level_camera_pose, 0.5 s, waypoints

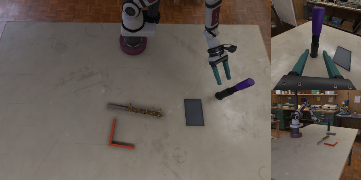R 457 664 266, 41 50 -76, -88 -1 -48, 50. Camera 781, 1 95 30, 100 -1 0
R614666317541550424412499452050

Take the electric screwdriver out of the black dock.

R618666312543549424413500451050
